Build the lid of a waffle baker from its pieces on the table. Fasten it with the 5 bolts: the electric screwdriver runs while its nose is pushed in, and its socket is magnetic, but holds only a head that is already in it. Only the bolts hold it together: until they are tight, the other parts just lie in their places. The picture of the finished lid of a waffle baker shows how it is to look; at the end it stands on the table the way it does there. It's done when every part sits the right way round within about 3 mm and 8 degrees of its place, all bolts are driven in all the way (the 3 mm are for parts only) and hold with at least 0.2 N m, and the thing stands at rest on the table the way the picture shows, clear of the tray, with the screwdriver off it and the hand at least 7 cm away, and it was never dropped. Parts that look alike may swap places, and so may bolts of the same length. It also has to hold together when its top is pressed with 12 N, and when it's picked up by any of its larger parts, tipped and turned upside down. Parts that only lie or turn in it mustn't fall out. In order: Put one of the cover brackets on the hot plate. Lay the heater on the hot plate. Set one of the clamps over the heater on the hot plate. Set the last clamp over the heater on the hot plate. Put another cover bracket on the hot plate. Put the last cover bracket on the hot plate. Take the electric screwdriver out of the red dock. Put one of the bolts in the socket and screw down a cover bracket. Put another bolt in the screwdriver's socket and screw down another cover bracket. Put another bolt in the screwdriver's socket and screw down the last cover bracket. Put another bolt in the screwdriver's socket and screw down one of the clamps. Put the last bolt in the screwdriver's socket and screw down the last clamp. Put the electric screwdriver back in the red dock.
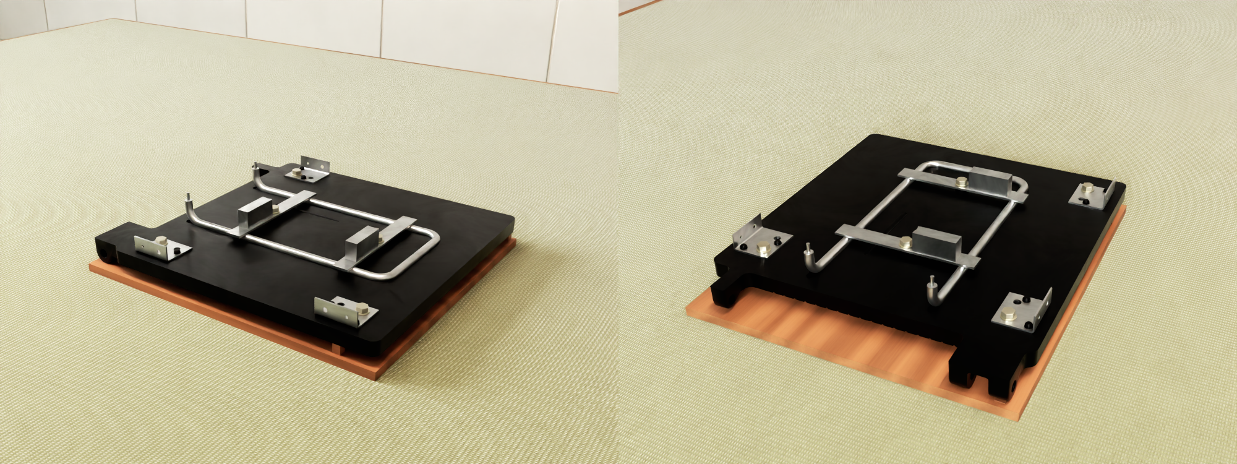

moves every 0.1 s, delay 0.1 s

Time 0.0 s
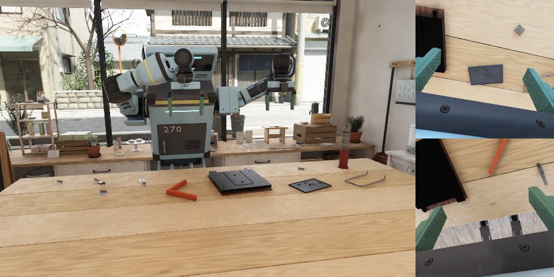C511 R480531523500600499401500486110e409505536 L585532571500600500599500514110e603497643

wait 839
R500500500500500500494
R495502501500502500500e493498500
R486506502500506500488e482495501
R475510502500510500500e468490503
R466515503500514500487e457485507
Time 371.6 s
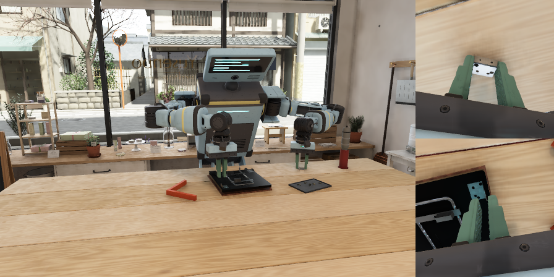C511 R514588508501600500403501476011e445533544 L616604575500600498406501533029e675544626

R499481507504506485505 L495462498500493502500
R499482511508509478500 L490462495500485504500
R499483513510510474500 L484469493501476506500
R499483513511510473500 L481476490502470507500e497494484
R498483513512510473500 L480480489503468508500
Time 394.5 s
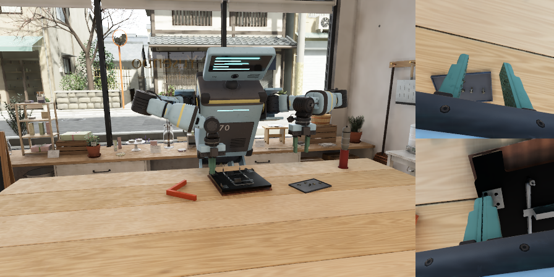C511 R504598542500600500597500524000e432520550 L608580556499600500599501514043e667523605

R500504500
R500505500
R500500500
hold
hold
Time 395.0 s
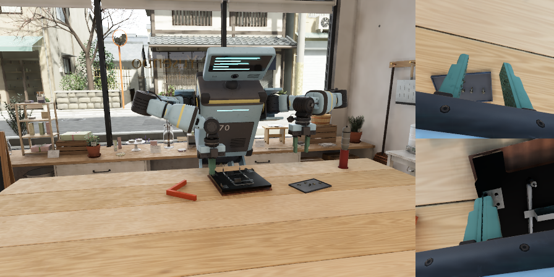C511 R504599542500600500597500524000e432521550 L608580556499600501599501514043e667523605

hold
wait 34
R500500500500500500514
R500500500500500500511
hold
hold
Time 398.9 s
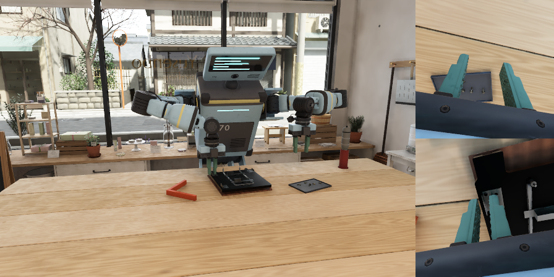C511 R504599542500600500597500524011e432521550 L608580556499600501599501514043e667523605

hold
R500493500
R500484501
R500479501
R501480499
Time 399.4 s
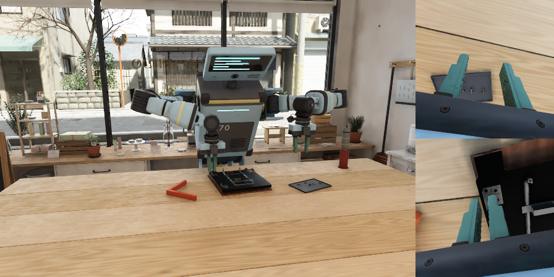C511 R504595542500600500597500524011e431519551 L608580556499600501599501514043e667523605

R500486499
hold
R500499500
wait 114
L500499500
L500492500
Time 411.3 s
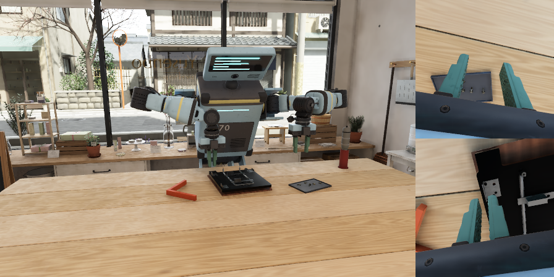C511 R504590542500600500597500524011e431516552 L608580556499600501599501514043e667523605

L500483500
L500472500
L499463500
L499458500
L500457500e496481500
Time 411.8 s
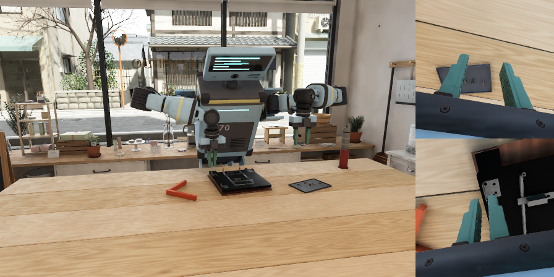C511 R504590542500600500597500524011e431516552 L607566556499600500599501514043e667518605

L500458500
L499460499
L500470500
L501480500
L501490500
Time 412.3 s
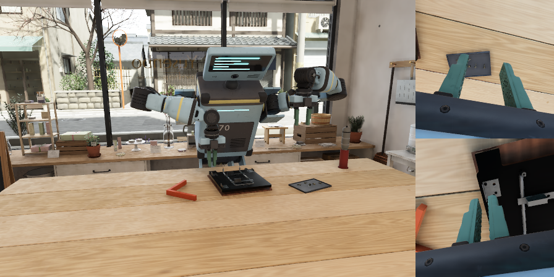C511 R504590542500600500597500524011e431516552 L607547556499600500599501515043e665511604

hold
L500500500
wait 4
B500502500
B500505500
B500508500
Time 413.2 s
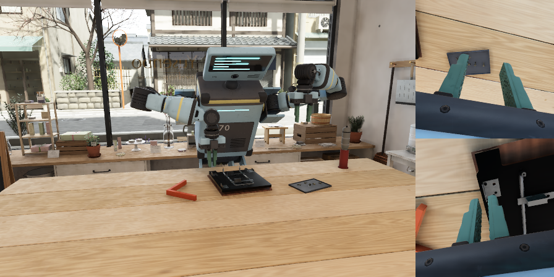C511 R504590542500600500597500524011e431516552 L608544556500600501599500515043e664510604

B500511500
B500513500
B500516500
B500518500
B500521500
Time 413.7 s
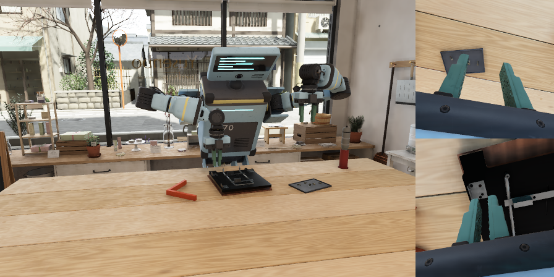C511 R510590543500600500597500524011e437516553 L614544557500600501599500515043e671510605

B500523500
B500525500
B500527499
B500530499
B500532500
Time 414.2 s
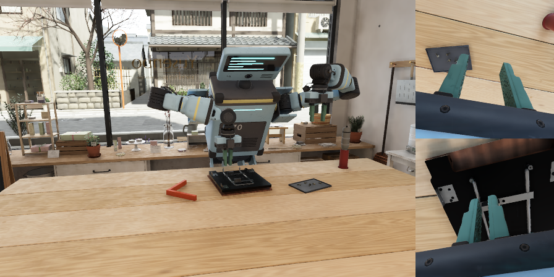C511 R525590545500600500597500524011e453516555 L628544559500600501599500514043e687510607

B500533500
B500534500
B500535500
B500537500
B500538500
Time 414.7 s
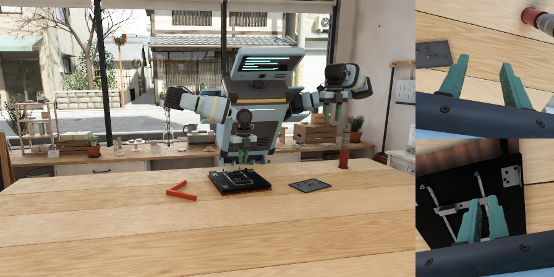C511 R543590548500600500597500524011e472516558 L647544562500600501599500514043e705510610

B500539500
B500539500
B500539499
B501539499
B501540500
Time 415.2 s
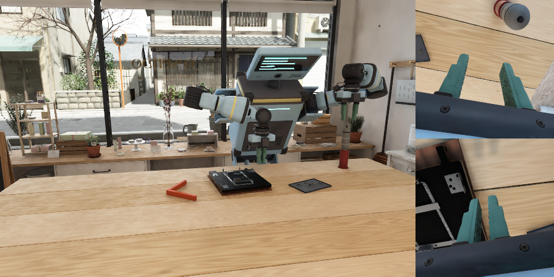C511 R564590551500600500597500524011e493516561 L668544565499600500599500514043e727510613

B500540500
B500539500
B500538500
B500537500
B500537500
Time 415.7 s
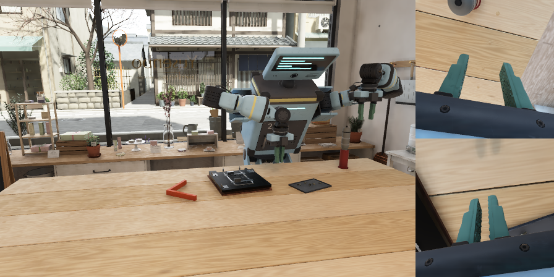C511 R585590553500600500597500524011e514516564 L689544568499600500599500514043e748510616

B500536500
B500534499
B500533499
B500531500
B500529500
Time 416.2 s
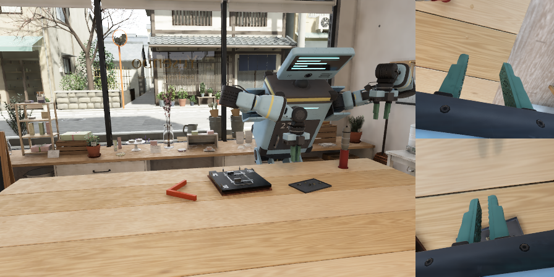C511 R604590556500600500597500524011e532516566 L707544570499600501599500514043e766510618

B500527500
B500526500
B500523500
B500520500
B500518500
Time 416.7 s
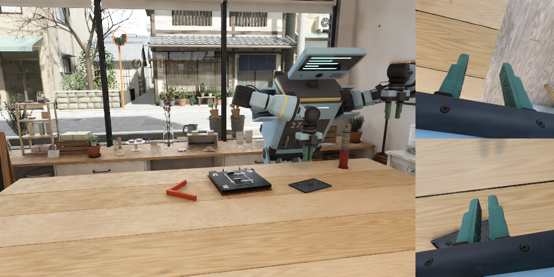C511 R617590558499600500597500524011e543516568 L720545572499600500599501514043e777510619

B500516500
B500514500
B500511500
B500508500
B500505500
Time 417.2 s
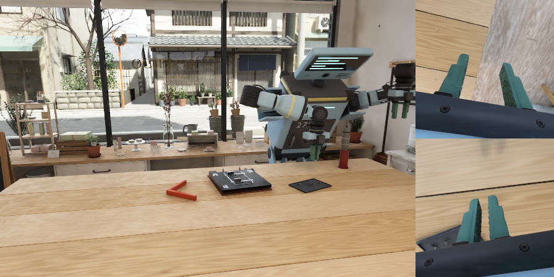C511 R625590559499600500597500524011e552516569 L729545573499600501599501514043e785510621

hold
hold
hold
hold
hold
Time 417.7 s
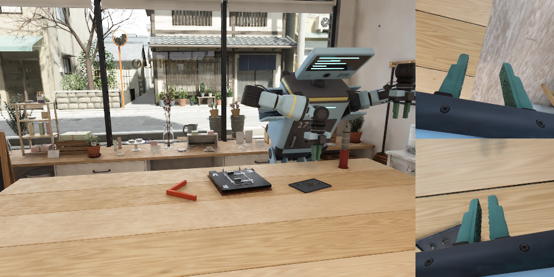C511 R626590559500600500597500524011e553516569 L730544573500600501599500514043e787510621

hold
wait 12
R500497500
R500489500500499500500
R503479502500496500509
R510470506500486500500
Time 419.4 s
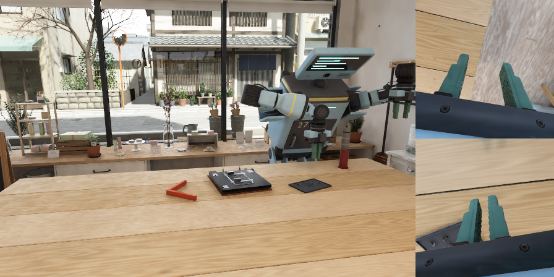C511 R626587559500600500597500525011e552516570 L730544573499600501599500514043e787510621

R517464510500476500515
R523462512500470500500
R524463512500468500510e521480497
R524465513501467500500
R524467512501466500507
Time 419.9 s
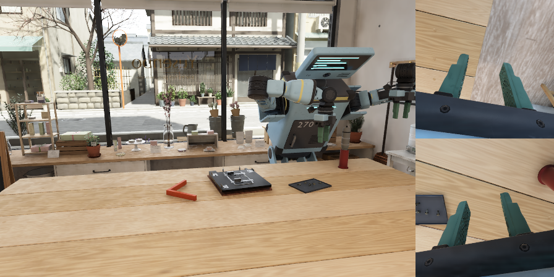C511 R637567564500600500573501568042e559507569 L730544573500600501599500514043e787510621

R524472511500466500500
R524476511500467500505
R524480511500467500500e525492497
R524483511500467500500
R523487512500467500500
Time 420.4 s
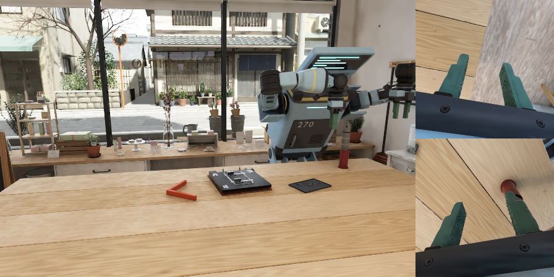C511 R652552571499600500512501599054e575500566 L730545573500600501599500514043e787510621

R523491512500467500500
R523494511500467500500
R523496511500467500505
R523497512500468500500e525502499
R521498511500471500500
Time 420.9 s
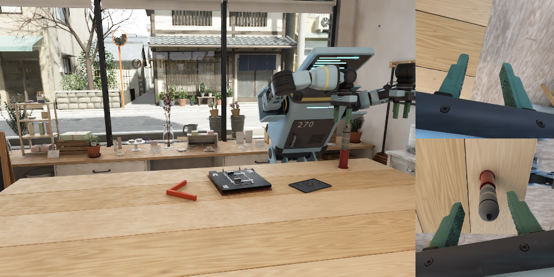C511 R665549578499600499452500588059e589502564 L730545573500600501599500514043e787510621

R516498508500477500497
R510499505501485500500
R505501502500493499500
R501501500500498499500
R500500500
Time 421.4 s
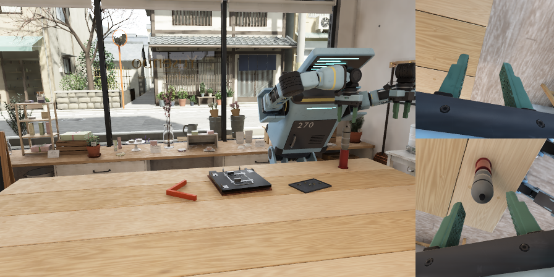C511 R670549580500600500431500573056e595503564 L730544573499600500599500514043e787510621

hold
hold
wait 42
R500503499
R502510499
R503520499500500501503
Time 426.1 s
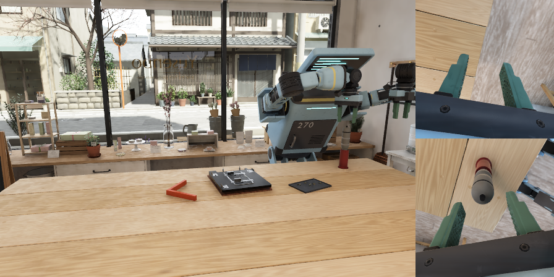C511 R671550580500600500432500573056e595503564 L730544573499600500599500514043e787510621

R502531499
R501536499500500500494e501515495
R500534500
R500528500
R501521500
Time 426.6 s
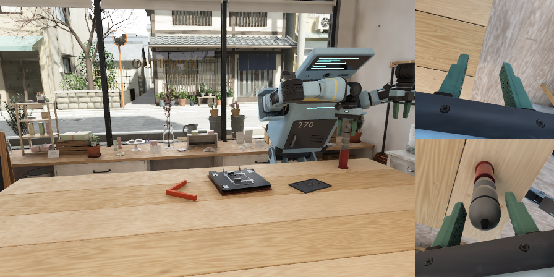C511 R671568580499600500432500573053e596512561 L730545573500600501599500514043e787510621

R501514499
R501512499
R500510500
hold
hold
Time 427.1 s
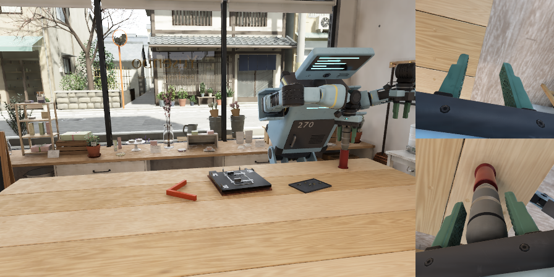C511 R672573579499600500432500573053e596516560 L730545573499600501599500514043e787510621

R500500500500500500460
R500500500500500500460
R500500500500500500460
R501500499499500500490
R501500499499500500490
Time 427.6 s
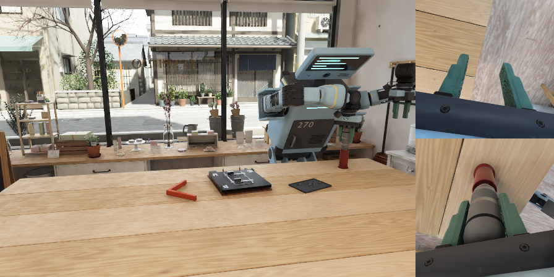C511 R672573580499600500432499573037e596516560 L730544573500600500599500514043e787510621

R501500499500500500490
hold
hold
R501500499499500499500
hold
hold
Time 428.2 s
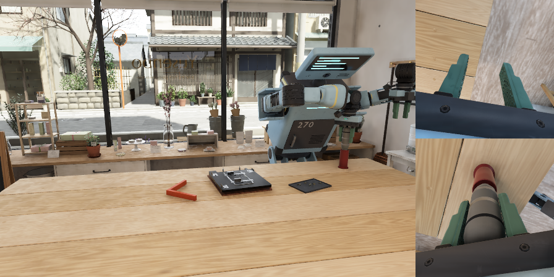C511 R672573580499600500432499573037e597516560 L730544573500600500599500514043e787510621

hold
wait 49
R501499499 L500501499500500500505
R501493499 L502505496
R502484499 L505512492500500500509
R501474500 L508520485
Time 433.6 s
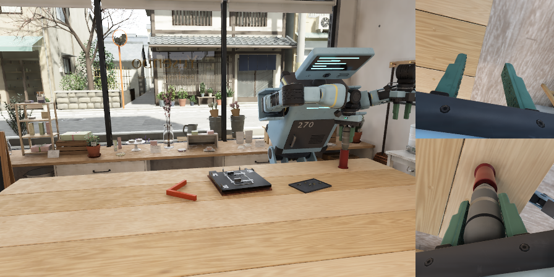C511 R672570579499600499432500573037e596514560 L731547571500600501599500514057e787511620

R500467501 L509527480500500500507
R500459499 L510532477
R499454499e498475508 L511535475500500500504
R497454495 L512535475e498512492
R493458488 L512535476
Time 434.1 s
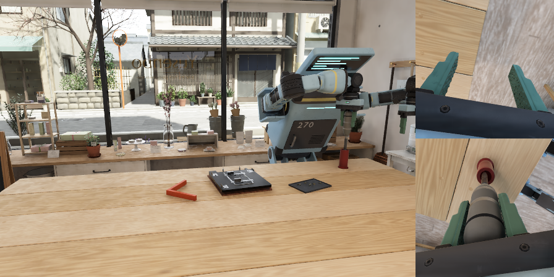C511 R671549579499600499432500573037e595503564 L736564559499600501599500514068e786518616

R487469475 L510533476
R481481464 L509532478
R477489459 L507524482
R476494461 L505516488499500500505
R480497469 L503508494
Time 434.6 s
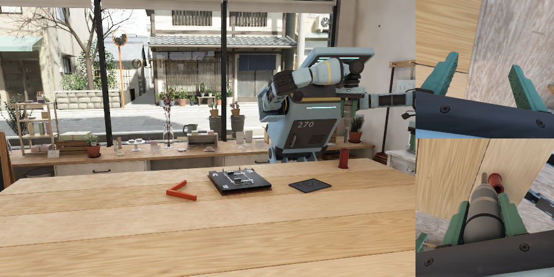C511 R662539563500600500432500573037e587502564 L740578549499600501599501514069e784524612

R486499479 L501503498499500500497
R493500489 L500500500
R498499496 L500500501500500500500
hold
hold
hold
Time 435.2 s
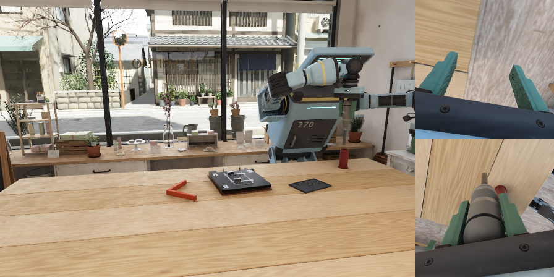C511 R657539555499600499432500573037e582504564 L741580548499600500599501514070e784525611

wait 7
B500499500
B500496500
L500499500 B500494500
B500491500
B500489500
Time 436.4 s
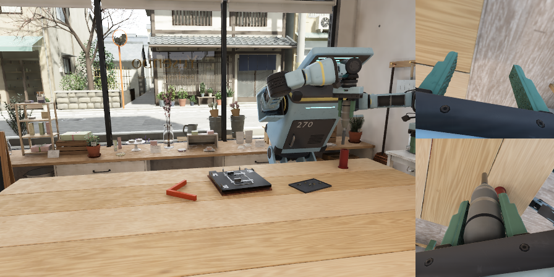C511 R655539555499600500432500573037e581504564 L739579547499600500599501514070e783525611

B500486500
B500484500
B500482500
B500480500
B500478500
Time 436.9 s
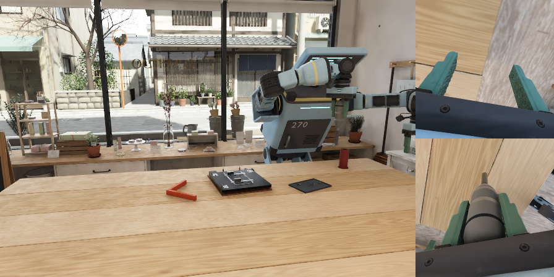C511 R647539553499600500432500573037e573504562 L730579546499600500599501514070e775525610

B500476500
B500473501
B500471501
B500470500
B500468500
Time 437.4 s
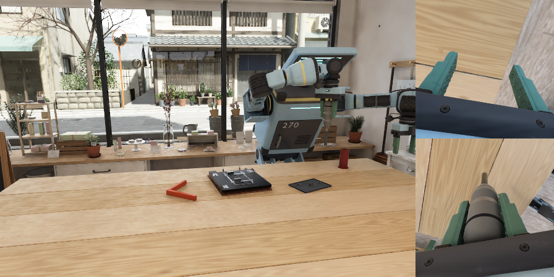C511 R633539551499600500432500573037e559504560 L716579544499600500599501514070e761525608

B500467500
B501466500
B501464500
B500463500
B500462500
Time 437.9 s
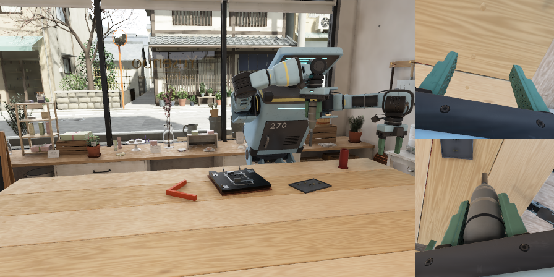C511 R612539548499600500432500573037e537504557 L696579541499600501599501514070e739525605

B500462501
B500461501
B500461500
B500460500
B500460500
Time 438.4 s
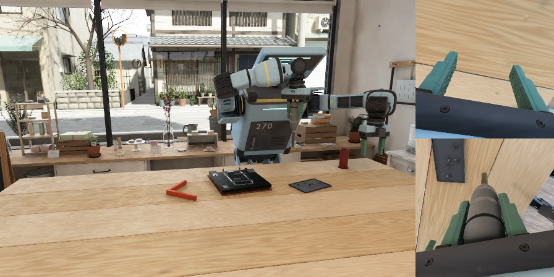C511 R593539546499600500431500573037e520504555 L677579539499600500599501514070e722525603

B500460500
B500460500
B500460501
B500461501
B500462500
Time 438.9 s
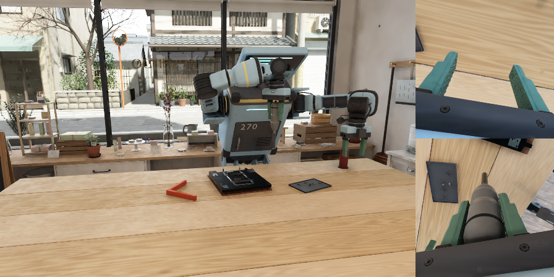C511 R572539543500600500431500573037e499504552 L655579536499600501599500514070e701525600

B500463500
B500463500
B501464500
B501466500
B500468500
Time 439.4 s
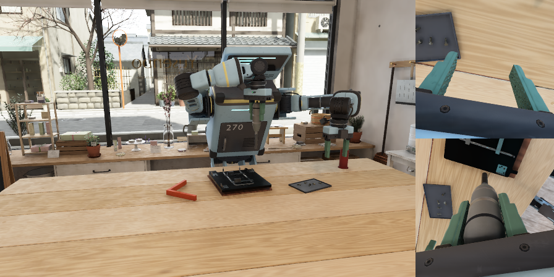C511 R550539539500600500431500573037e475504548 L634579532499600500599500514070e677525596

B500469500
B500470501
B500472501
B500474500
B500476500
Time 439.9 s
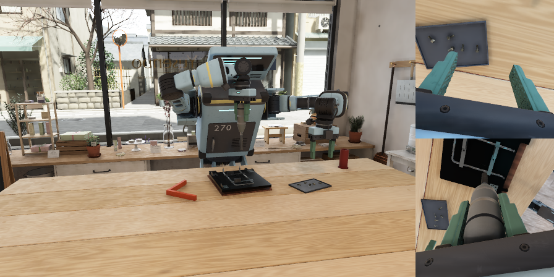C511 R536539537500600500431500573037e462504546 L619579531499600501599500515070e664525595

B500478500
B500480500
B500482500
B500485500
B500487500
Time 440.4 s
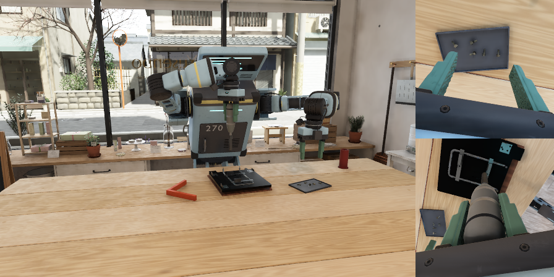C511 R525539536500600500431500573037e451504544 L608579529499600500599500515070e652525593

B500489500
B500492500
B500495500
B500497500
hold
